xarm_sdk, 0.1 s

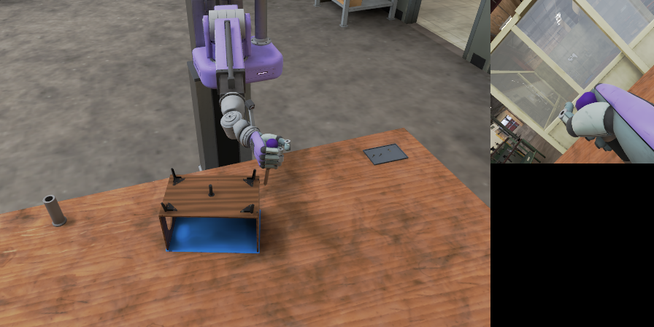R 786 -15 358, 54 84 -2, 84 -54 7, 0, tips 36 65 102, 19 31 74, 5 29 74, -8 26 69, -20 27 69. Base. Camera 1567 -364 1031, -74 20 -64, 29 96 -3
arm.set_servo_cartesian([786.4, -15.1, 358.5, 104.5, -85.9, 132.7])
arm.set_gripper_position(0)
arm.move_thumb(36.4, 65.2, 101.9)
arm.move_index(19.1, 31.3, 73.5)
arm.move_middle(5.0, 28.8, 74.0)
arm.move_ring(-8.3, 25.7, 69.1)
arm.move_little(-20.2, 27.3, 68.5)
base.move(0.0, 0.0, 0.0)

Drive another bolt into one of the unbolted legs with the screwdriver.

arm.set_servo_cartesian([781.7, -69.4, 368.7, 88.3, -83.3, 144.3])
arm.move_thumb(34.4, 69.1, 99.0)
arm.move_index(20.1, 31.3, 66.5)
arm.move_middle(6.0, 28.8, 73.0)
arm.move_ring(-9.0, 28.8, 53.2)
arm.move_little(-17.2, 27.3, 52.6)
